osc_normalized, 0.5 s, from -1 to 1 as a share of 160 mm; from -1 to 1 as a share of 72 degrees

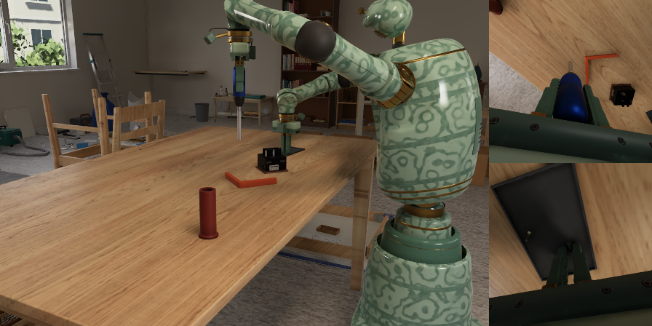R 564 -185 16, -1 0 -100, -97 23 1, 9. L 497 388 321, 1 1 -100, 50 -87 -1, 34. Base. Camera -71 1533 427, 42 -87 -25, -90 -43 0

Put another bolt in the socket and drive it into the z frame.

[-0.005, -0.002, -0.010, 0.000, 0.000, 0.000, 0.89, 0.000, 0.000, 0.000, 0.000, 0.000, 0.000, 1.00, 0.000, 0.000, 0.000]
